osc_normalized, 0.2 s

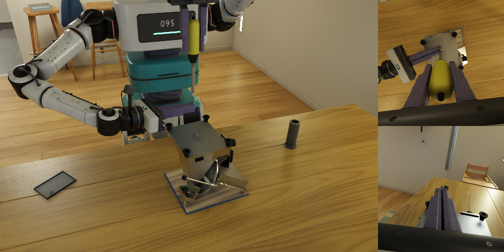R 399 4 273, -22 97 -9, 97 22 0, 2. L 400 12 465, 1 0 -100, -1 100 0, 34. Base. Camera 1229 -258 753, -81 25 -53, 30 96 0

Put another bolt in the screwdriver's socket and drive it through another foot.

[0.000, 0.004, 0.001, 0.000, 0.000, 0.000, 0.99, 0.000, 0.000, 0.000, 0.000, 0.000, 0.000, 0.63, 0.000, 0.000, 0.000]
